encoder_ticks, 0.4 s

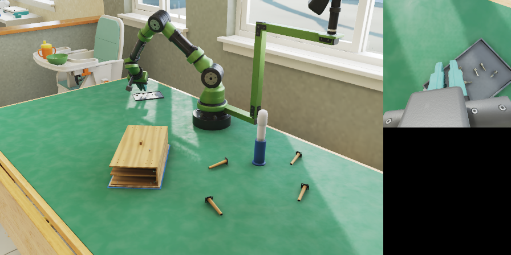R joints 53 42 -24 103 -54 39 101, 27 -487 40, -52 -38 -77, -59 81 0, 11. Camera 1105 1139 717, -59 -68 -42, -76 66 0
2646,2525,1779,3225,1430,2495,3202,11

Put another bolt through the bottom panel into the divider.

2644,2529,1778,3226,1430,2490,3209,11
